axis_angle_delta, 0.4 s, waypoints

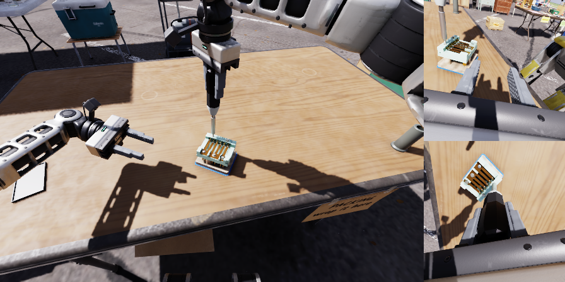R 512 -7 242, 0 0 -100, 83 55 0, 33. L 419 178 126, -26 -95 -18, -96 27 -1, 45. Base. Head 0 49. Camera 118 0 498, 66 0 -75, 0 -100 0

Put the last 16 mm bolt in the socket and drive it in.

right position: 0.0 0.0 -0.2; gripper: 0.0
left position: 0.0 0.0 0.0; rotation: -1.00 0.08 0.02 0.2
base: 0.0 0.0 0.0
